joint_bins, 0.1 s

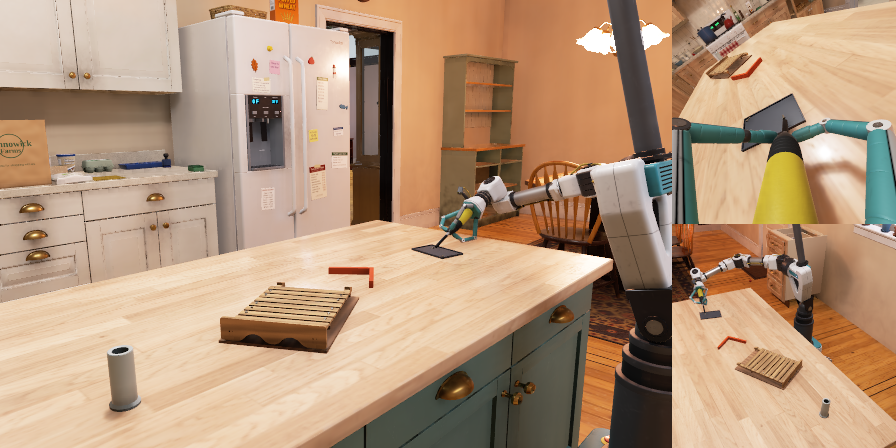R joints 94 56 -100 56 -21 74 -133, 729 -266 40, 13 86 -50, 43 -50 -75, 20, tips 0 -15 166, 15 9 166, -13 9 166. Torso joints 169. Base. Camera -245 1261 446, 69 -70 -20, -71 -70 -1

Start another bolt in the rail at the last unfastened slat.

128 128 128 130 128 127 129 7 128 128 128 128 128 128 128 128 128 128 128 128 128
